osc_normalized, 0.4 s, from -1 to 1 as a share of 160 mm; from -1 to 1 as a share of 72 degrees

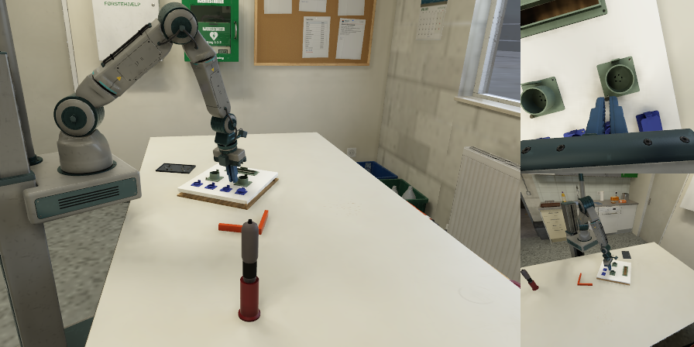R 529 -99 60, 22 7 -97, 31 -95 0, 6. Base. Camera -253 -1186 569, 60 72 -34, 77 -64 2

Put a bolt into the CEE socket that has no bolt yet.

[0.004, -0.006, -0.025, 0.000, 0.000, 0.000, 1.00, 0.000, 0.000, 0.000]
